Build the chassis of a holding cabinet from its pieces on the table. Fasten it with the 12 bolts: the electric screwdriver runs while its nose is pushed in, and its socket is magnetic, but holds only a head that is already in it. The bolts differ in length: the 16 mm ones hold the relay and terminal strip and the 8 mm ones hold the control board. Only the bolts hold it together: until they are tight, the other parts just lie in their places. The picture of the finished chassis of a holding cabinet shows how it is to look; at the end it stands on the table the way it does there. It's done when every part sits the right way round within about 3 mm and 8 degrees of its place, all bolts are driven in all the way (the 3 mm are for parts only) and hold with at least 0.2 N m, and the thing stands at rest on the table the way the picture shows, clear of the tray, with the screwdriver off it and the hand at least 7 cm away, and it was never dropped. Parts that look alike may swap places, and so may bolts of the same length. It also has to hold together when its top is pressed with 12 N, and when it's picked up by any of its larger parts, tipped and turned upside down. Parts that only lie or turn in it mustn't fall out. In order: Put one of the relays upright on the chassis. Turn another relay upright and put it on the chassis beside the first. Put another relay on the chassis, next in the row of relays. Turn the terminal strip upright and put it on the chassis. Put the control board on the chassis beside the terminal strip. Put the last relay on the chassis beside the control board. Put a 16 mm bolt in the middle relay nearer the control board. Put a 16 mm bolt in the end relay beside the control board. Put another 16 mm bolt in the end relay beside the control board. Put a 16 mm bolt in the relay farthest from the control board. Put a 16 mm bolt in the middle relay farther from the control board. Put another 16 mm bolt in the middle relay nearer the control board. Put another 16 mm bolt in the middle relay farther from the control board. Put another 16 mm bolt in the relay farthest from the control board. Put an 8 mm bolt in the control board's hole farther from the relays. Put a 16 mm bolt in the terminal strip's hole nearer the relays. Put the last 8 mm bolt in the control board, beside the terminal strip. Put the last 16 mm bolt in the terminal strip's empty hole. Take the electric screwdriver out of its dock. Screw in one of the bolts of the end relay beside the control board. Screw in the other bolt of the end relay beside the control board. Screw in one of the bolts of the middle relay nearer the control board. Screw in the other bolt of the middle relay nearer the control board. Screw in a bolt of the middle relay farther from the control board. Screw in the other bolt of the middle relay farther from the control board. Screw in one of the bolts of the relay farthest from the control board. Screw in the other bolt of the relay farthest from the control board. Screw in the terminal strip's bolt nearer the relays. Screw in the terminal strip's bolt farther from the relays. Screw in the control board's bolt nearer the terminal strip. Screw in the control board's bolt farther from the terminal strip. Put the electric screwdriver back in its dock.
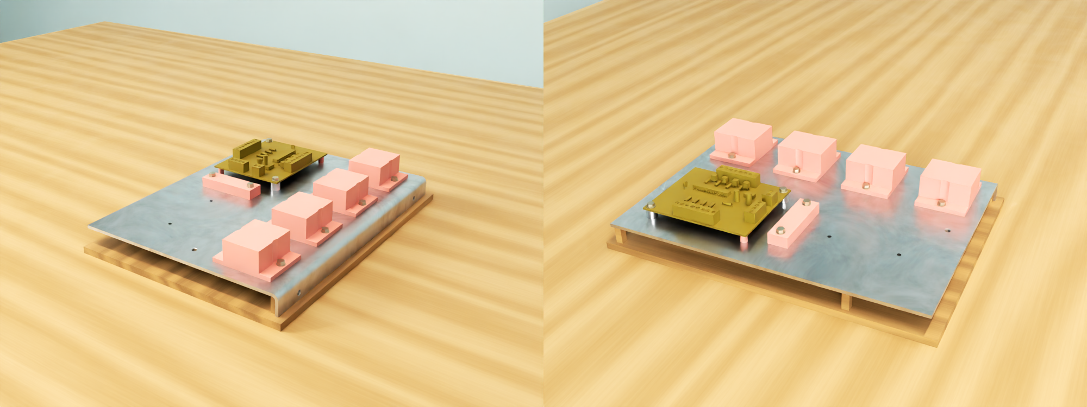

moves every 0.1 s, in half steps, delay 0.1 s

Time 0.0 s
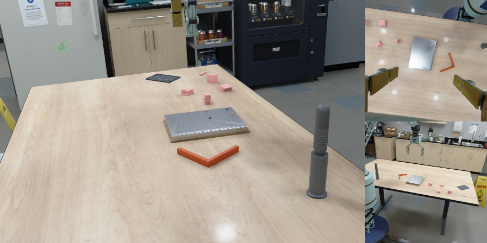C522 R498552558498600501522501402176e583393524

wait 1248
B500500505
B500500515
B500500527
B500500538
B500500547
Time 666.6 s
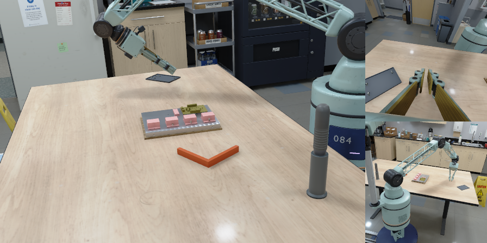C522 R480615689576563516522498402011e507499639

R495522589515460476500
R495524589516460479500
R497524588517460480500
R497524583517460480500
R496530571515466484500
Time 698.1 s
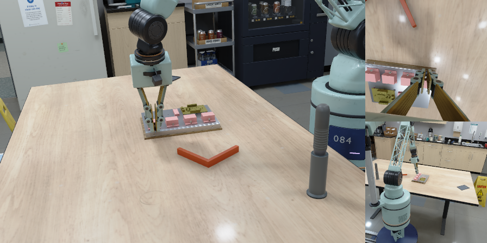C522 R469626555496597522401500484006e540448555

hold
hold
hold
hold
hold
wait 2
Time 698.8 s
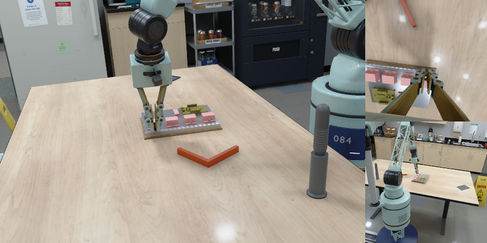C522 R469626555496597522401500484006e540448555

hold
hold
hold
hold
hold
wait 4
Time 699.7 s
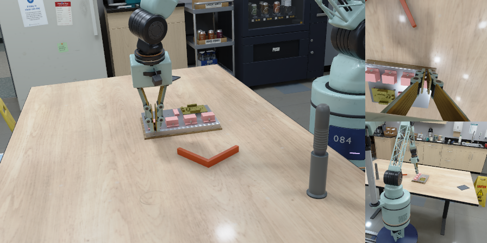C522 R469626555496597522401500484006e540448555

hold
hold
hold
hold
hold
hold
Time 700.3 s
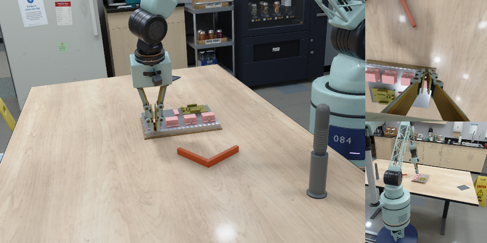C522 R469626555496597522401500484006e540448555

hold
hold
hold
hold
hold
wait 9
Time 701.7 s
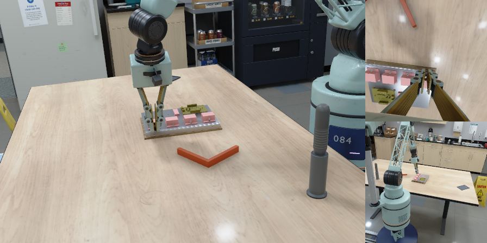C522 R469626555496597522401500484006e540448555

hold
hold
hold
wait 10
R500500500500500500514
R500500500500500500506
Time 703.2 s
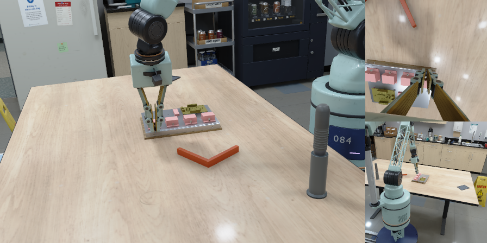C522 R469626555496597522401500484006e540448555

hold
hold
hold
R501494498
R502484497
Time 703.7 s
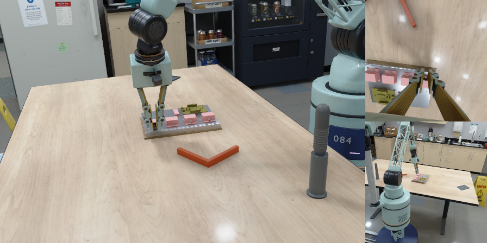C522 R469625555496597522401500484012e540447555

R501466498498500499500
R498448506496502500500
R497448534489506498500
R495462568482510498500
R493480597476512497500
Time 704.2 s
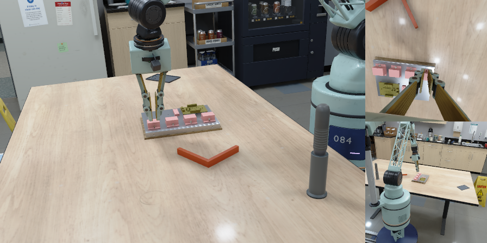C522 R468615561497599516401499487012e546441563

R492482606474514496500
R494482607475514498500
R492484606475514498500
R494484607477514499500
R490484605477514499500
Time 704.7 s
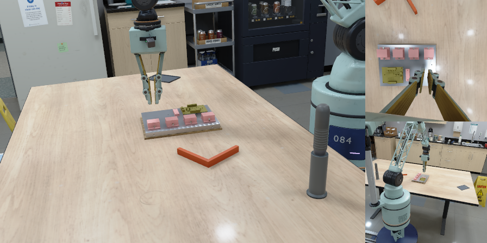C522 R467611585499600496400499498012e547438584

R493486604477514499500
R494488607476514501500
R494492607477514502500
R495494606477514502500
R495498606477514502500
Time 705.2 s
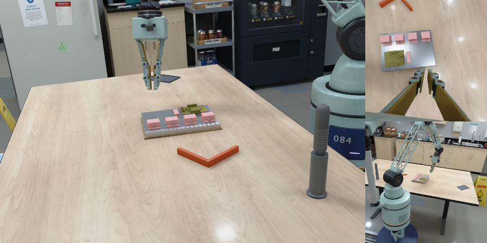C522 R465607613497597475401500510012e547440609

R495498608476514504500
R496500607478514505500
R495502606478514505500
R493502604478514505500
R494506607477514507503
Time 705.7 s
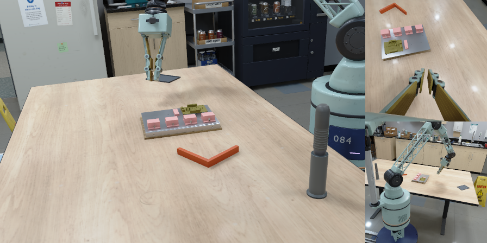C522 R463607640490590457403500522012e547448634

R497510605477514507503
R497512605476514508503
R496514604476514508497
R496516607477516509500
R495518606477516509500
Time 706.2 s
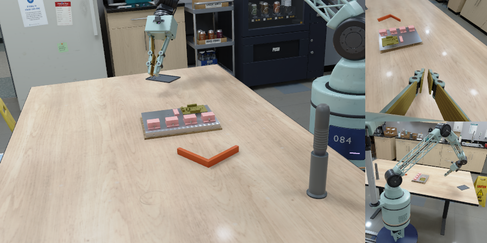C522 R462609667480578441406501533012e547461660

R495518606477516509500
R493520604476514511500
R494520603478516512500
R494524603478516512500
R494524603478516512500
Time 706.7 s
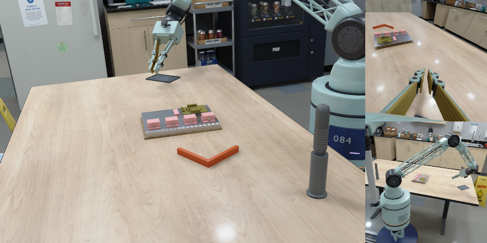C522 R461614697465562430411501545012e551485689

R494528603477516514500
R495528601479518515500
R495530601478518517500
R494530603478518517500
R494534591481516514500
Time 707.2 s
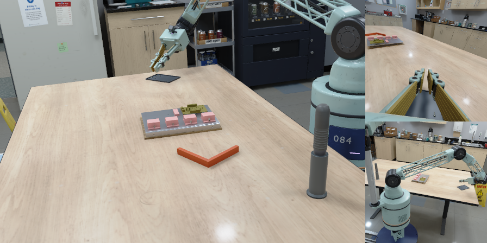C522 R460620724451544425417502556012e556512710

R496536571484514514500
R494536543489510510500
R495534518
R496520500
hold
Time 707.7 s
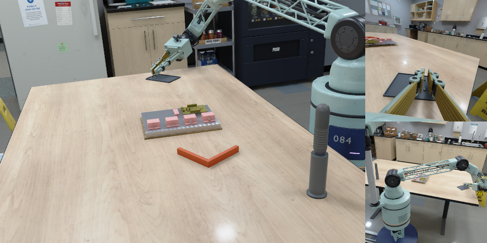C522 R459627734444535425420501560012e558528717

R499504497
hold
hold
hold
hold
hold
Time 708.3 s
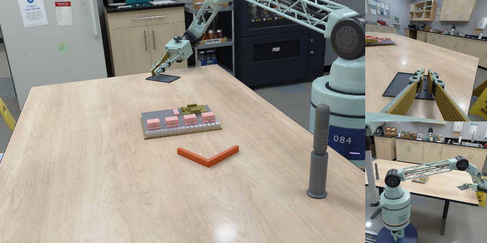C522 R459628734443535425420501561012e558528717

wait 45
R500504500500502500500
R500510500
R500512500500502500500
R500512500500502500500
R500508500
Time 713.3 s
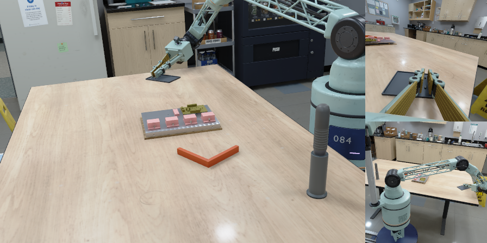C522 R459630734443535426421501562012e558529718

R500506500
hold
R500500500503500499488
hold
hold
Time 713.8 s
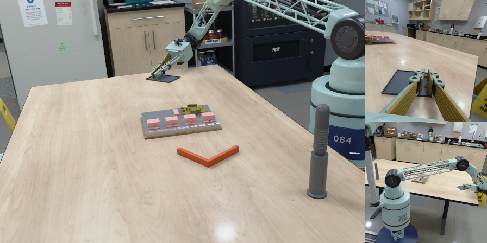C522 R459631734442535426422500562012e558529718

hold
hold
hold
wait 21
R500502500500500500514
R500502500500500500505
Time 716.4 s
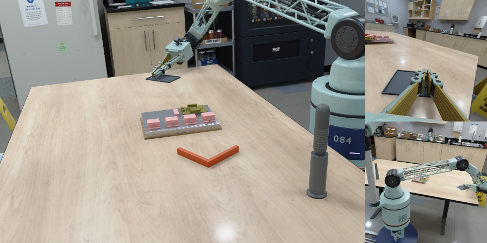C522 R459631734442535427422500562005e558528718

hold
R500500500
hold
R498500499
hold
hold
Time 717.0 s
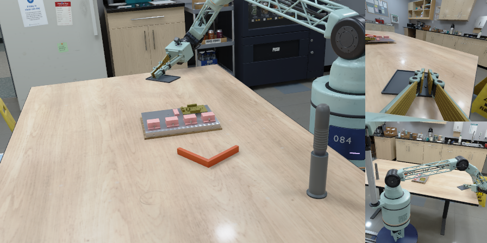C522 R459631734442535427422500562011e558528718

R498500499500500500489
hold
hold
hold
hold
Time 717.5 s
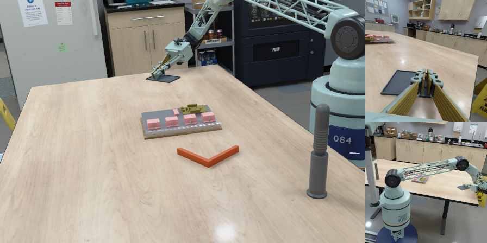C522 R459631734442535426422501562005e558528717

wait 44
R500498500
R501488498
R502478497500498500500
R506468487504492498500
R511466476506482494500
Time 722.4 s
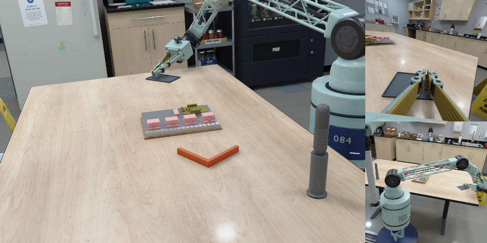C522 R459627733443536426421500561005e558525716

R514468459510472492500
R518474450514466490500
R519478444515462491500
R522478443515460491500
R520480442515460491500
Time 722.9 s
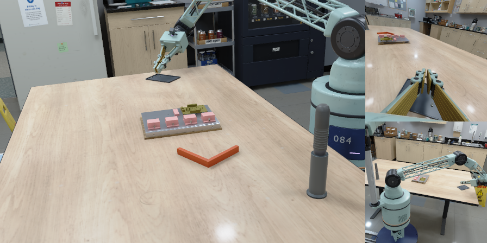C522 R464621721466548419408500538005e552517709

R520482439517460492500
R520480442518460495500
R520480442518460495500
R521482440518460495500
R522482438518460495500
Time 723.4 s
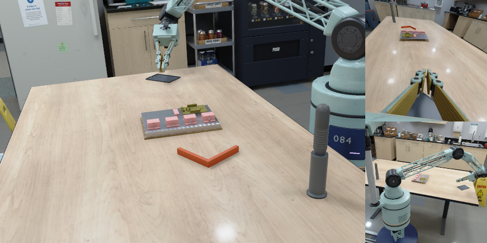C522 R468616707491560420401500511005e545508699

R521482440518460497500
R521482440518460497500
R522484438519460500500
R523486437519460500500
R522486438519460503500
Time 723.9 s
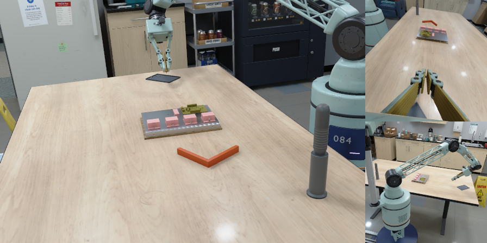C522 R474612692515571432402500478005e538494683

R522488438519462503500
R524490440518462505500
R522492438517462506500
R522492438517460506500
R523490437517462506500
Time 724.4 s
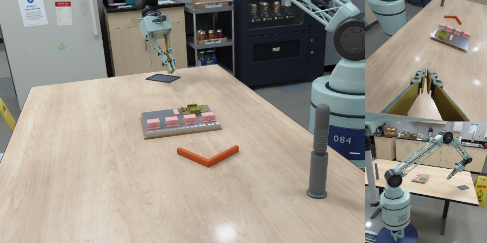C522 R480610676530582451414501448005e535477664

R525490438516462508500
R525492438514462511500
R525494438513464513500
R528496437511464512500
R528496437511464512500
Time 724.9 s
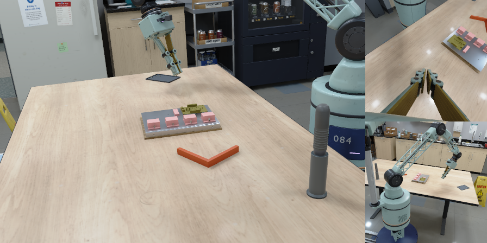C522 R487609660535590473435502424005e538460643

R528496437510464514500
R527498439510464514500
R527500439509464515500
R527502439506464516500
R530500438504466517500
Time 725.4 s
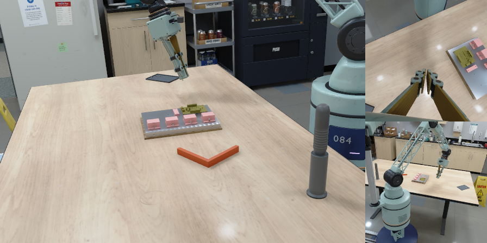C522 R495609643528596493466503406005e547443621

R530502438504466517500
R529504440504466517500
R529506440501464517500
R531508439499464516500
R531508439498466518500
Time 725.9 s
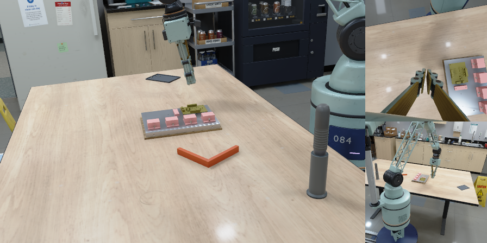C522 R502610628515599503494504400005e556434609

R530508441498466518500
R530508441497466517500
R530508441495464516500
R531510444492464516500
R528514449492466516500
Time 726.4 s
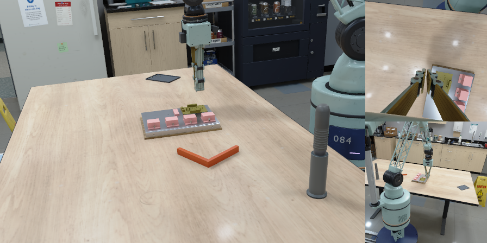C522 R510613613498600505525505403005e567426599

R522530457493474512500
R516542467493482507500
R508542484
R505530496497496501500
R499514502
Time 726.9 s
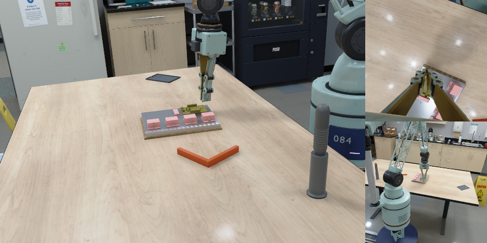C522 R514621605490599500541505409005e566426597

hold
hold
hold
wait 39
R500502500
R502506501
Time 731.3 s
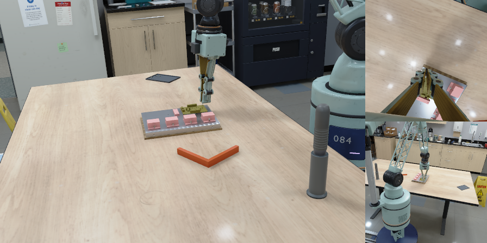C522 R514622605490599500542504409005e565427598

R503508499
R503506499
R500504500
R500500500
hold
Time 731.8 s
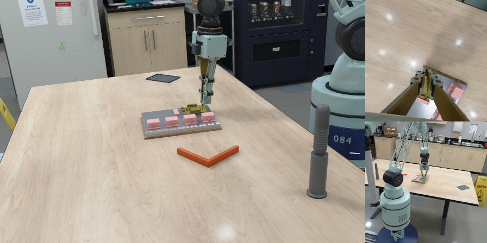C522 R515623605489599500542505409005e564428598

hold
hold
hold
hold
hold
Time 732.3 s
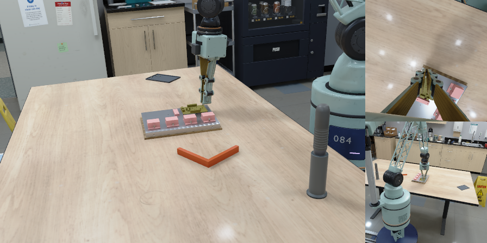C522 R515623605490599500542504409005e564428598

hold
hold
hold
hold
hold
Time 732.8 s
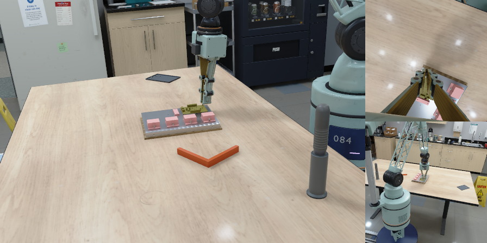C522 R515623605490599500542504409005e564428598

hold
hold
hold
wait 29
R500498500
hold
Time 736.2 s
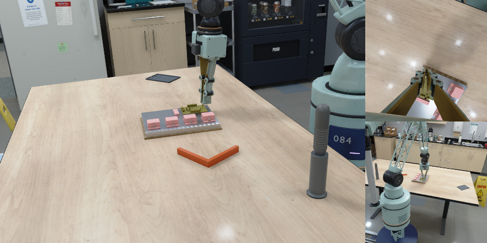C522 R515623605490599500542504409005e564428598

R500496500
R500496500
hold
hold
hold
hold
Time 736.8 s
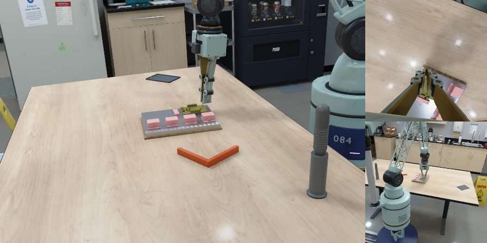C522 R515622605490599500542504409005e565428598

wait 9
R500504500
R501506503
R501506503
R502504501
hold
R500504500
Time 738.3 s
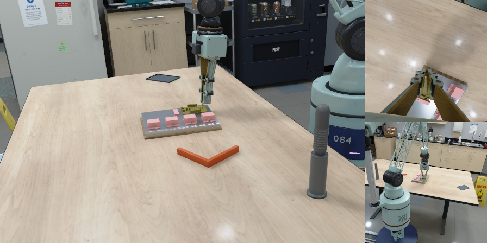C522 R515623605489599500541505409005e564428599

hold
R500506500
hold
hold
R501508498
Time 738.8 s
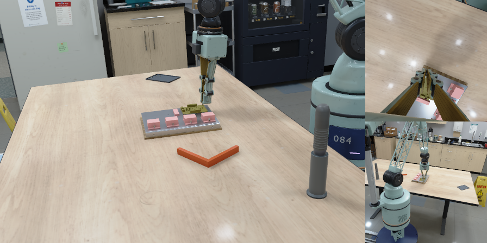C522 R515623605489599500541505409005e564428599

hold
R500500500
R499500502
hold
hold
